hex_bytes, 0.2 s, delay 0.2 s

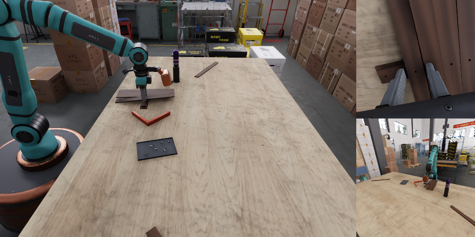R -182 540 964, 0 100 1, 0 -1 100, 35. Base. Camera 572, -1 58 82, 100 1 0

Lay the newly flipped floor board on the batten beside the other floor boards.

8068007FB7EE803800BC7800800800
